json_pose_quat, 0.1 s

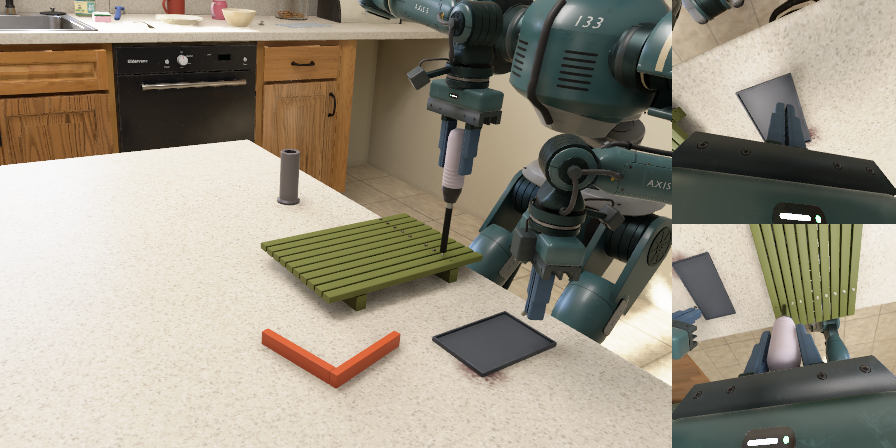R 410 85 196, 0 0 -100, 3 -100 0, 34. L 438 303 59, 0 0 -100, 52 86 0, 2. Base. Camera 1098 768 485, -52 -76 -39, -84 54 7
{"right": {"position": [0.410, 0.085, 0.196], "rotation": [0.002, -1.000, -0.014, 0.001], "gripper": 0.034}, "left": {"position": [0.438, 0.303, 0.059], "rotation": [0.001, -0.268, -0.963, 0.001], "gripper": 0.002}, "base": [0.000, 0.000, 0.000]}

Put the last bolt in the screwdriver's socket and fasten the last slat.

{"right": {"position": [0.410, 0.086, 0.191], "rotation": [0.003, -1.000, -0.014, -0.002], "gripper": 0.000}, "left": {"position": [0.438, 0.303, 0.058], "gripper": 0.000}}
